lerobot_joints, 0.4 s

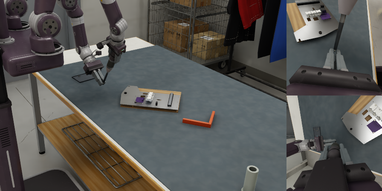R joints 3 10 59 88 71 32 -76, 429 -97 233, 19 49 -85, 19 -87 -46, 36. L joints -4 53 61 58 94 48 10, 410 0 65, 9 -74 -66, -99 -12 0, 9. Torso joints 815. Base. Camera -430 -1482 845, 54 71 -45, 80 -59 2
{"right_j1.pos": 3.1, "right_j2.pos": 10.1, "right_j3.pos": 58.7, "right_j4.pos": 88.3, "right_j5.pos": 70.7, "right_j6.pos": 32.3, "right_j7.pos": -75.6, "right_grip.pos": 38, "left_j1.pos": -3.9, "left_j2.pos": 53.2, "left_j3.pos": 61.0, "left_j4.pos": 58.2, "left_j5.pos": 94.1, "left_j6.pos": 47.5, "left_j7.pos": 10.1, "left_grip.pos": 10, "t1.pos": 814.8, "forward.pos": 0.0, "left.pos": 0.0, "turn_left.pos": 0.0}

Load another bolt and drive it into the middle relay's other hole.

{"right_j1.pos": 4.4, "right_j2.pos": 9.0, "right_j3.pos": 56.1, "right_j4.pos": 90.3, "right_j5.pos": 67.1, "right_j6.pos": 33.5, "right_j7.pos": -72.8, "right_grip.pos": 28, "left_j1.pos": -3.8, "left_j2.pos": 53.2, "left_j3.pos": 60.9, "left_j4.pos": 58.2, "left_j5.pos": 94.0, "left_j6.pos": 47.5, "left_j7.pos": 10.2, "left_grip.pos": 10, "t1.pos": 814.9, "forward.pos": 0.0, "left.pos": -0.1, "turn_left.pos": 0.0}
